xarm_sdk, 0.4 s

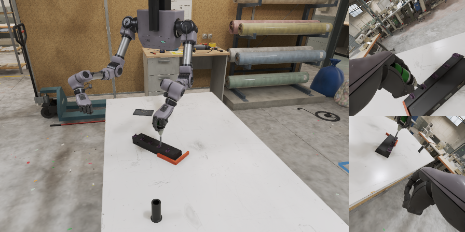R 578 -229 143, 0 0 -100, 50 87 0, 0, tips 15 41 108, 21 49 109, 5 44 70, -11 41 62, -27 38 56. L 595 277 178, -2 -1 -100, -91 42 1, 29, tips 15 -24 124, 22 -68 125, 5 -68 126, -12 -43 56, -28 -40 51. Base. Camera 1635 781 831, -83 -34 -45, -39 92 2
right.set_servo_cartesian([578.5, -229.4, 143.5, 180.0, -0.2, 150.1])
right.set_gripper_position(0)
right.move_thumb(15.5, 40.7, 107.9)
right.move_index(21.1, 49.5, 108.8)
right.move_middle(5.0, 43.6, 69.5)
right.move_ring(-11.5, 40.8, 62.0)
right.move_little(-27.3, 38.4, 55.7)
left.set_servo_cartesian([595.2, 276.8, 178.5, 179.4, -1.1, -114.5])
left.set_gripper_position(253)
left.move_thumb(14.7, -24.5, 124.2)
left.move_index(22.4, -68.4, 125.5)
left.move_middle(5.0, -67.7, 125.5)
left.move_ring(-11.8, -42.9, 55.7)
left.move_little(-27.7, -40.1, 50.6)
base.move(0.0, 0.0, 0.0)

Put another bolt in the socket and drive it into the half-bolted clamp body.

right.set_servo_cartesian([578.8, -229.3, 143.6, 180.0, -0.2, 150.1])
right.move_thumb(16.2, 41.6, 107.4)
right.move_index(21.1, 48.6, 108.5)
right.move_middle(5.0, 43.6, 69.6)
right.move_ring(-11.5, 40.7, 62.1)
right.move_little(-27.3, 38.4, 55.8)
left.set_servo_cartesian([596.3, 276.1, 178.1, 179.4, -1.1, -114.5])
left.set_gripper_position(120)
left.move_thumb(18.7, -54.4, 114.2)
left.move_index(22.4, -52.4, 121.4)
left.move_middle(4.0, -52.2, 119.5)
left.move_ring(-11.6, -43.0, 55.7)
left.move_little(-27.5, -40.2, 50.5)
base.move(-0.1, 0.2, 0.0)
